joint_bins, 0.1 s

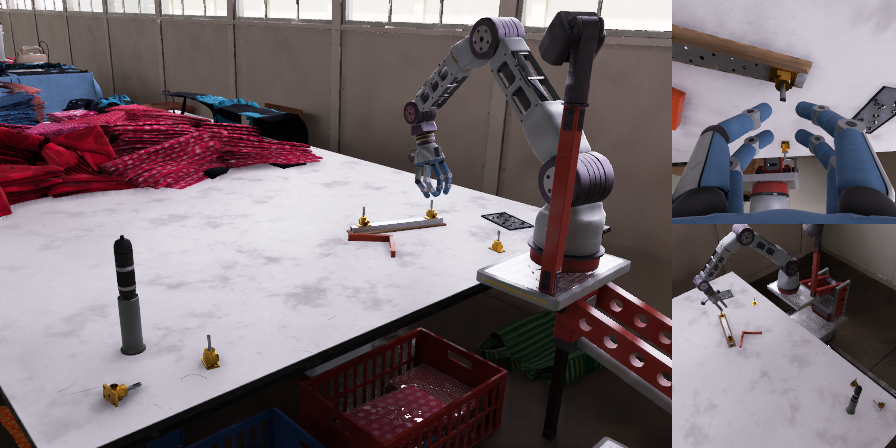R joints 12 40 94 -3 67 85, 798 -114 112, -36 2 -93, -8 -100 1, 26, tips 18 -21 146, 18 21 147, -18 21 147, -18 -21 147. Torso joints 355. Base. Camera -362 1336 635, 70 -63 -33, -66 -75 2

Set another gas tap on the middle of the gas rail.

128 128 128 128 128 128 52 128 128 128 128 128 128 128 128 128 128 128 128 128 128 128 128
